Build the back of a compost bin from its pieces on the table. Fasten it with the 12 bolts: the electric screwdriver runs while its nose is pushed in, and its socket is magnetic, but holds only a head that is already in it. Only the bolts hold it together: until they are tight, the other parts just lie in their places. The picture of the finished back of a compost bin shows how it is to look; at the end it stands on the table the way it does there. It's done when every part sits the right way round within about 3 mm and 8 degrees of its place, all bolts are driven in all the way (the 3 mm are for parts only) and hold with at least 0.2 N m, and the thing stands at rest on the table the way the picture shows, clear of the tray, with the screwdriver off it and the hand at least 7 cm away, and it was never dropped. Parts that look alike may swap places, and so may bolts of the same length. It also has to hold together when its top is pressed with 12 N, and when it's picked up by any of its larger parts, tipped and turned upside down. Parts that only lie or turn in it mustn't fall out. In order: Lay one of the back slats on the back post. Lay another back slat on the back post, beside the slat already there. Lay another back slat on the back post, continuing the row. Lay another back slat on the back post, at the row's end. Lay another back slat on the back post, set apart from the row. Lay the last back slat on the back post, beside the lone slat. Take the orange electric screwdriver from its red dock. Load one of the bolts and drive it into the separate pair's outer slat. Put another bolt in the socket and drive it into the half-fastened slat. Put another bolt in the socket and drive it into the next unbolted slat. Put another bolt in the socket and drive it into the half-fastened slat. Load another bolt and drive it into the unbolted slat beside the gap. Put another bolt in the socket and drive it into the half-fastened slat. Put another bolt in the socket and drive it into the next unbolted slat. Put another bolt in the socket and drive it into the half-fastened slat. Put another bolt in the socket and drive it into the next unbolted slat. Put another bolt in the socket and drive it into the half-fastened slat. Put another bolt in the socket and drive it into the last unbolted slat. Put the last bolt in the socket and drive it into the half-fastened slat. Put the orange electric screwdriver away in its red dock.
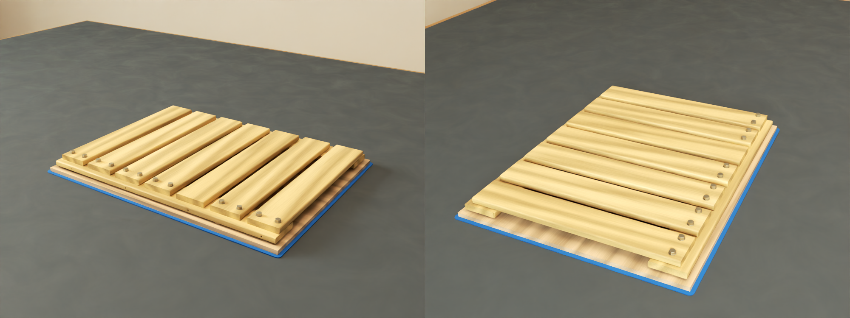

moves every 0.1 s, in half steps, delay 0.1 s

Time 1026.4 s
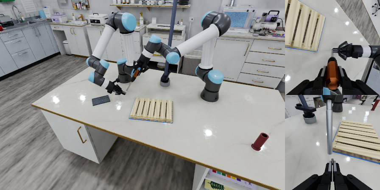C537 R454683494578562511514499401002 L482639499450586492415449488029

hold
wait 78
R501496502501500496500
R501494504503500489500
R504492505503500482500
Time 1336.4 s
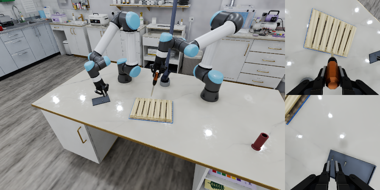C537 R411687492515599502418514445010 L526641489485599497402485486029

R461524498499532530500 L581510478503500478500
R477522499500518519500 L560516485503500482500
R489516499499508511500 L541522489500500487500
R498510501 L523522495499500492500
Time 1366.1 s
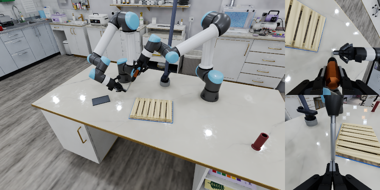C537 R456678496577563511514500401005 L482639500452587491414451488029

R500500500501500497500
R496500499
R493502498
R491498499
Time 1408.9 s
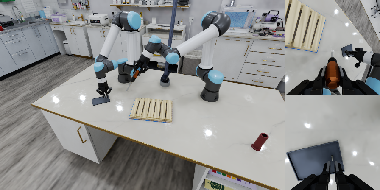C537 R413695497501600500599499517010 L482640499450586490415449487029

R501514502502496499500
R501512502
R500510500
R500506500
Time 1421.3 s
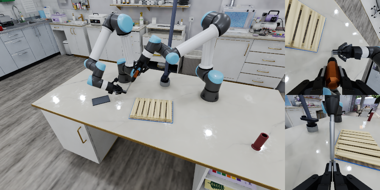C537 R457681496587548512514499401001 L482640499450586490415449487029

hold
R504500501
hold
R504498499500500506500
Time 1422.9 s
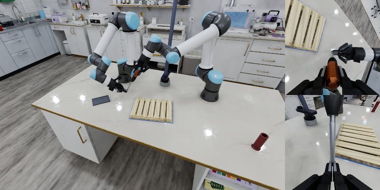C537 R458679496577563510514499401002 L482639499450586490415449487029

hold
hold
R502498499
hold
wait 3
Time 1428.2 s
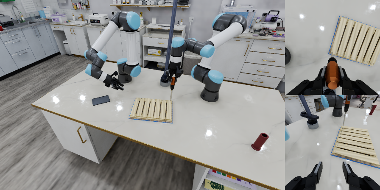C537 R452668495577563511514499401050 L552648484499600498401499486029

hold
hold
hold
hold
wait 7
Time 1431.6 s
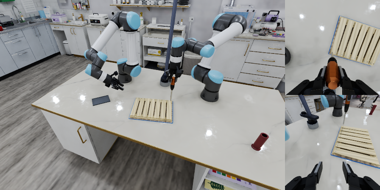C537 R452668495577562511514499401050 L552648484499600498401499486029

hold
hold
hold
hold
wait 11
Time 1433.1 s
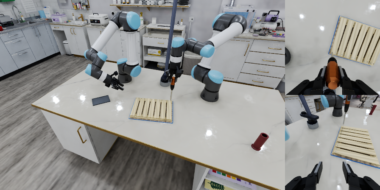C537 R452668495577562511514499401050 L552648484499600498401499486029

hold
hold
hold
hold
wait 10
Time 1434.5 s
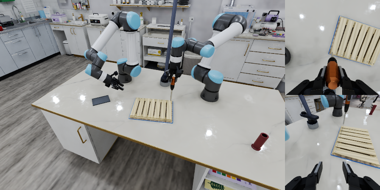C537 R452668495577563511514499401050 L552648484499600498401499486029

L500502500
L500504500
L502504499
L502502499
hold
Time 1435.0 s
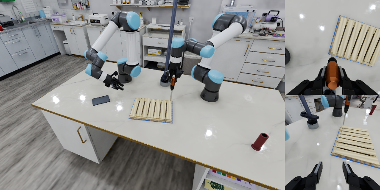C537 R452668495577563511514499401050 L552649484499600498401499485029

L500500500
hold
hold
hold
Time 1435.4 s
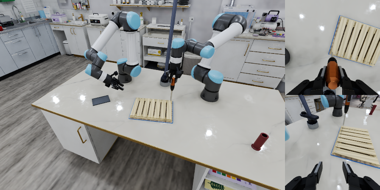C537 R452668495577562511514499401050 L552649484499600498401498486029

L500500500
L499502498
L499504498
L500506500
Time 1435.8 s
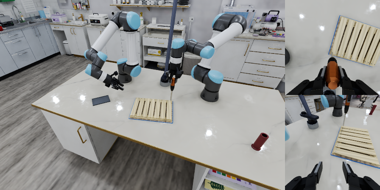C537 R452668495577562511514499401050 L552650483499600498401499485029

L500506500
L500506500
L500504500
hold
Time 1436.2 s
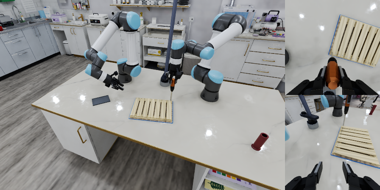C537 R452668495577563511514499401050 L552651483499600498401499486029

hold
hold
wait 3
L500506500
L500510500
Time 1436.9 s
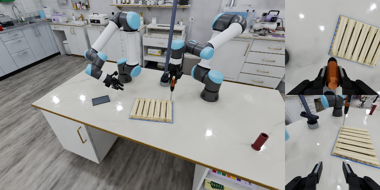C537 R452668495577563511514499401050 L552651483499600498401499486029

L500510500
L500512500
hold
hold
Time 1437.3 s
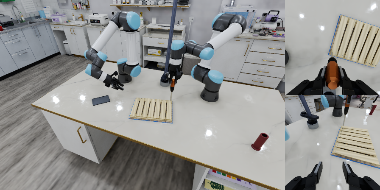C537 R452668495577563511514499401050 L552652483499600498401499486029

L502510499
hold
hold
hold
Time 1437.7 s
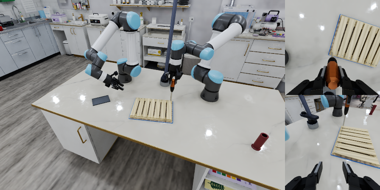C537 R452668495577562511514499401050 L552652483499600498401499486029

hold
L501510502
hold
hold
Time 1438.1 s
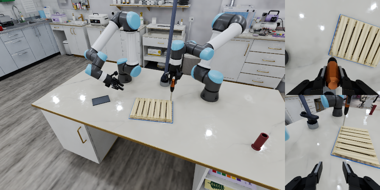C537 R452668495577563511514499401050 L552652483499600498401499485029

hold
hold
hold
hold
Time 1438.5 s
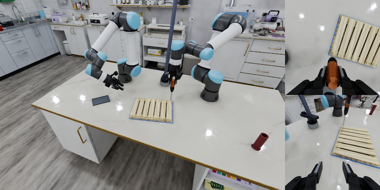C537 R452668495577562511514499401050 L552652483499600498401499486029

hold
L502510499
hold
hold
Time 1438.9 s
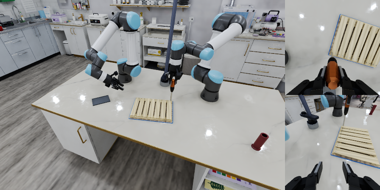C537 R452668495577562511514499401050 L552652483499600498401499485029

hold
L500510500
hold
hold
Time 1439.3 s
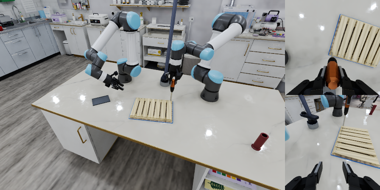C537 R452668495577562511514499401050 L552652483499600498401499485029

hold
hold
hold
hold
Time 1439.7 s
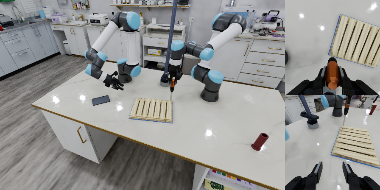C537 R452668495577563511514499401050 L552652483499600498401499485029

L500510500
hold
L501510502
hold
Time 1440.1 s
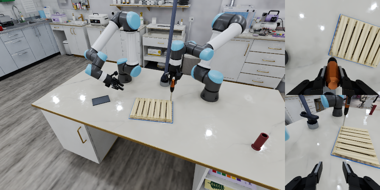C537 R452668495577563511514499401050 L552653483499600498401499485029

hold
hold
hold
hold
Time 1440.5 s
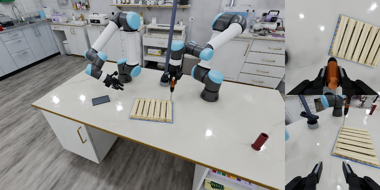C537 R452668495577562511514499401050 L552653483499600498401499486029

L503510501
hold
L500510500
hold
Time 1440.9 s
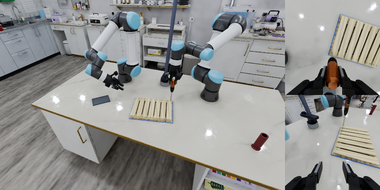C537 R452668495577562511514499401050 L552653484499600498401498486029

hold
L500510500
hold
hold
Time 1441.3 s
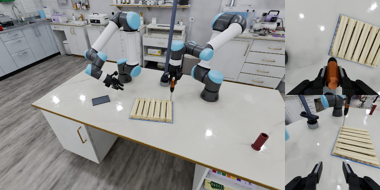C537 R452668495577563511514499401050 L552653483499600498401499486029

hold
hold
hold
L502510499
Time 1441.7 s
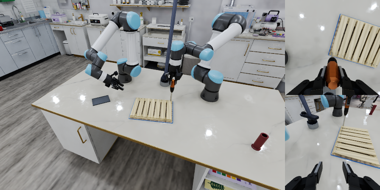C537 R452668495577563511514499401050 L552653483499600498401499486029

hold
hold
hold
hold
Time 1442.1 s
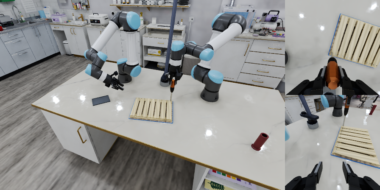C537 R452668495577562511514499401050 L552653483499600498401499485029

hold
hold
hold
hold
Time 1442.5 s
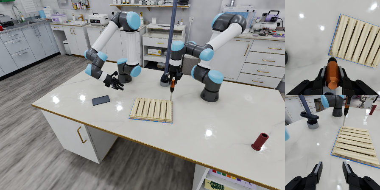C537 R452668495577563511514499401050 L552653483499600498401499485029

hold
hold
hold
hold
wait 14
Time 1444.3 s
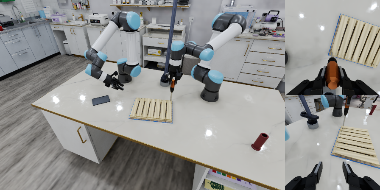C537 R452668495577563511514499401050 L552653483499600498401499485029

hold
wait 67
L500506500
L500500500
L500498500
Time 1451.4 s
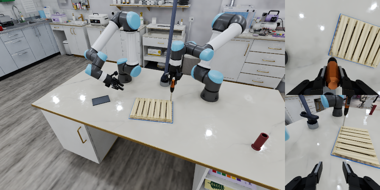C537 R452668495577562511514499401050 L552653483499600498401499485029

L500498500
L500496500
L501494502
L501490502
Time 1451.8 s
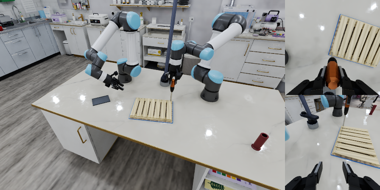C537 R452668495577562511514499401050 L552652483499600498401499485029

L500484500
L501480497500498500500
L506478494500496500500
L516480484500490500500
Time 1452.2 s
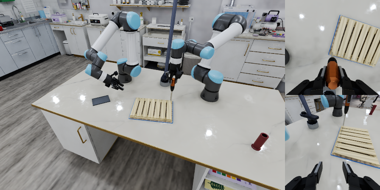C537 R452668495577562511514499401050 L552649483499600498401498485029

L526484475500482500500
L542484461500472500500
L558482450502464499500
L567480441502458499500
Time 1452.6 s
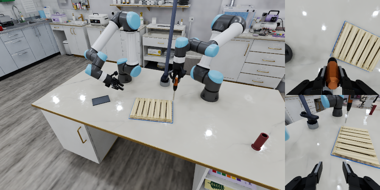C537 R452668495577562511514499401050 L560645476498600498405498468029

L575478434499452498500
L578476429499450498500
L578476429499450498500
L578474429501452497500
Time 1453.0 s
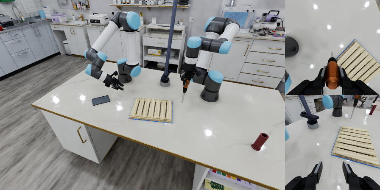C537 R452668495577562511514499401050 L576641462498600499423498437029

L580472428501452497500
L581472426501450497500
L577476427499450498500
L576478428499450498500
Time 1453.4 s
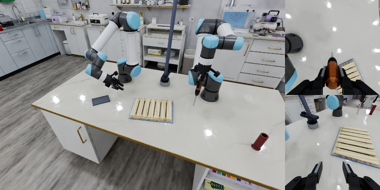C537 R452668495577562511514499401050 L593635446499600500450499413029

L572478431501450497500
L571476433501450496500
L574474430501450496500
L576474430499450498500
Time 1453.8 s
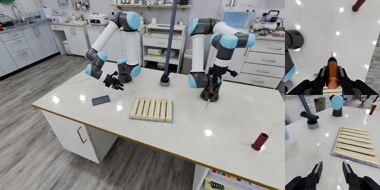C537 R452668495577563511514499401050 L609630431500600500486500401029

L578474429499450498500
L577476431499450498500
L575476432501450497500
L574476430501452497500
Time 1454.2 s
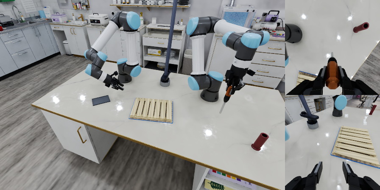C537 R452668495577563511514499401050 L626625416500600500525500403029

L574474428499452498500
L573476426499450498500
L574478428499452498500
L574480430499452498500
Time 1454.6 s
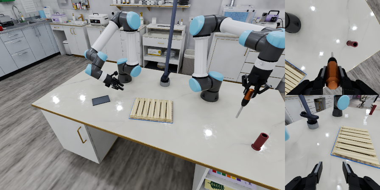C537 R452668495577563511514499401050 L642620400501600501559501419029

L575482432499452498500
L572492435499454498500
L567504441499458498500
L552524452499466498500
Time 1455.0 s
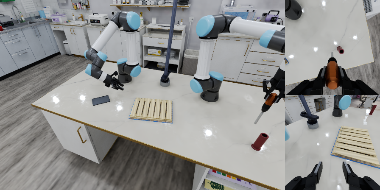C537 R452668495577563511514499401050 L658617386501600502583500444029

L538546463499474498500
L522564476499484498500
L511574488
L503580497
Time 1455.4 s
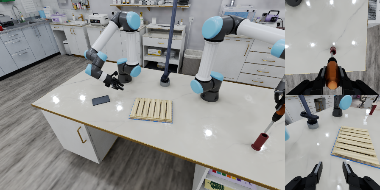C537 R452668495577563511514499401050 L666628378501600503592500460029

L501582502
L501574502
L500568500
L500556500500500500500
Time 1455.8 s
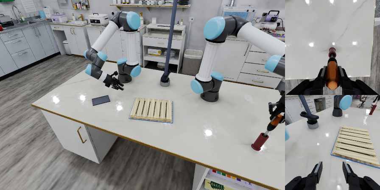C537 R452668495577563511514499401050 L666646378502600503591500460029

L498540501
L500526500
L501516502
L501512502
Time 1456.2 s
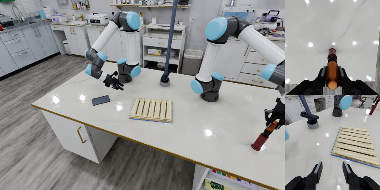C537 R452668495577563511514499401050 L666654378502600503592500460029

L501512502
L499510503
L500504500
L500504500
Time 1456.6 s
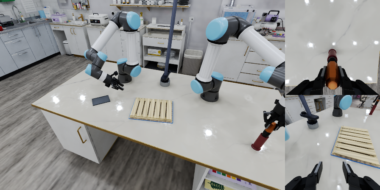C537 R452668495577562511514499401050 L666656378502600503592500460029

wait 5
L500506500498500501529
hold
hold
L500500500
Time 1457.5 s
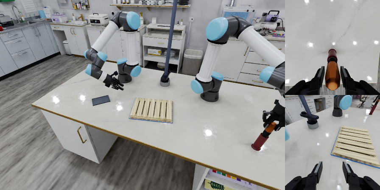C537 R452668495577562511514499401050 L666657378501600502592500460058

hold
hold
L500498500
L500494500
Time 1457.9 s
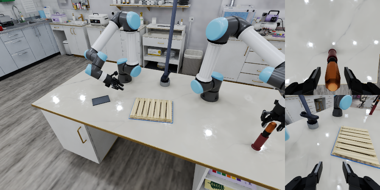C537 R452668495577562511514499401050 L666657378501600502592500460058

L500482500
L499468498
L497454499
L497444497
